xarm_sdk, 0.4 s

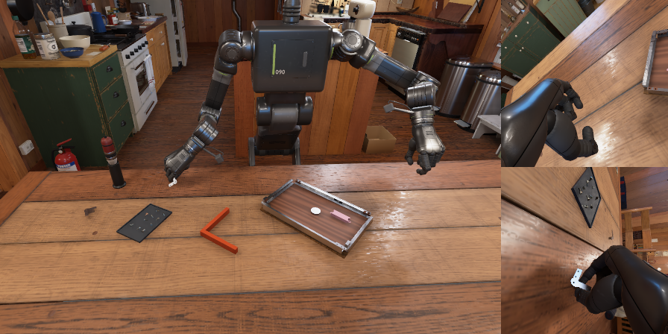R 271 -458 19, -31 -43 -85, 81 -59 0, 0, tips 16 36 123, 16 57 124, 7 45 63, -10 43 56, -22 42 51. L 474 329 163, 0 0 -100, -100 1 0, 19, tips 17 -23 106, 17 -71 107, 6 -44 74, -10 -40 66, -21 -39 59. Base. Camera 1195 -221 658, -84 5 -54, 6 100 0
right.set_servo_cartesian([271.1, -458.5, 19.5, 179.9, 32.3, 53.8])
right.set_gripper_position(0)
right.move_thumb(15.5, 36.3, 123.1)
right.move_index(16.2, 56.7, 124.0)
right.move_middle(6.6, 45.2, 62.8)
right.move_ring(-10.3, 42.7, 56.0)
right.move_little(-21.7, 41.7, 51.1)
left.set_servo_cartesian([473.7, 328.8, 162.9, -180.0, 0.0, -90.6])
left.set_gripper_position(167)
left.move_thumb(17.1, -23.3, 106.3)
left.move_index(16.8, -70.9, 107.4)
left.move_middle(6.0, -43.5, 74.3)
left.move_ring(-9.9, -40.4, 65.7)
left.move_little(-21.3, -39.2, 59.5)
base.move(0.0, 0.0, 0.0)

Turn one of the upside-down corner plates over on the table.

right.set_servo_cartesian([271.2, -458.5, 19.2, 180.0, 32.3, 53.9])
right.set_gripper_position(49)
right.move_thumb(15.4, 31.9, 123.2)
right.move_index(15.3, 60.5, 124.0)
right.move_middle(6.6, 45.2, 63.7)
right.move_ring(-10.4, 42.3, 56.9)
right.move_little(-21.3, 41.7, 51.3)
left.set_servo_cartesian([473.8, 328.7, 162.9, -180.0, 0.0, -90.6])
left.move_thumb(17.4, -22.9, 105.8)
left.move_index(17.0, -71.2, 107.4)
left.move_middle(6.0, -43.6, 74.4)
left.move_ring(-9.9, -40.5, 65.6)
left.move_little(-21.4, -39.3, 59.5)
base.move(0.0, -0.1, 0.0)
